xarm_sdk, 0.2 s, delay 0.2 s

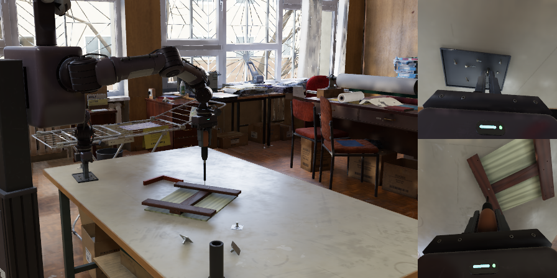R 636 -190 222, 0 -1 -100, -100 0 0, 35. L 373 358 20, 0 0 -100, -27 -96 0, 7. Base. Camera -688 -1566 651, 68 70 -21, 71 -70 0
right.set_servo_cartesian([635.9, -190.4, 221.7, -179.8, -0.4, -90.0])
right.set_gripper_position(267)
left.set_servo_cartesian([373.1, 357.6, 19.9, 180.0, 0.0, -15.4])
left.set_gripper_position(55)
base.move(0.0, 0.0, 0.0)

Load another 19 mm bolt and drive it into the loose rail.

right.set_servo_cartesian([635.6, -192.4, 217.1, -179.5, -0.4, -90.0])
right.set_gripper_position(0)
left.set_servo_cartesian([373.8, 356.2, 15.5, 179.9, 0.0, -15.1])
left.set_gripper_position(66)
